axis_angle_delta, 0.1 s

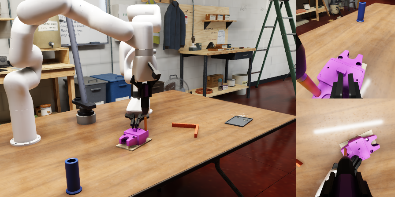R 413 71 222, 0 0 -100, -17 -99 0, 32. L 370 47 77, 57 -69 -45, -77 -64 -1, 8. Camera 1303 -649 472, -75 62 -24, 64 77 -2

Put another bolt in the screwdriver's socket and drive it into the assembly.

right position: 0.1 0.1 2.0; rotation: -0.30 0.95 -0.04 0.3; gripper: 0.0
left position: -0.1 0.1 -0.4; rotation: 0.60 0.80 0.02 1.5; gripper: 0.9
